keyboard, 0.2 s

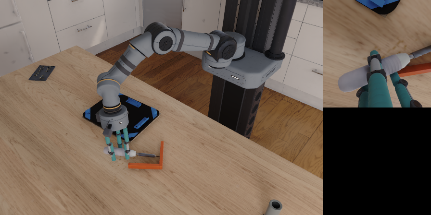R -165 857 744, 7 98 -20, 82 6 58, 45. Base. Camera 1651, 0 64 77, 100 0 0

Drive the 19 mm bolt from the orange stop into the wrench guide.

> d2 s1 x14
